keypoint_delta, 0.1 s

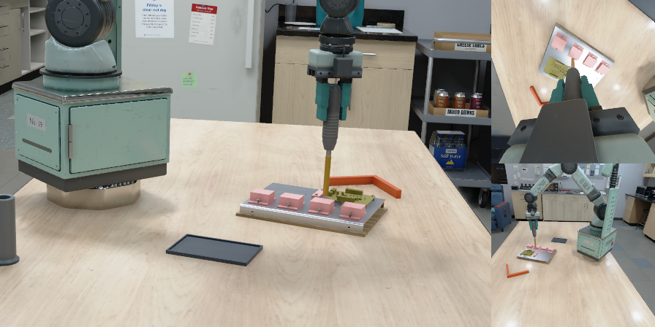R 180 284 1572, 0 100 1, -95 0 -31, 31. Camera 502, 1 24 97, 100 -4 0

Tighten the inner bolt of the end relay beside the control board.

R505495498471500490530500510
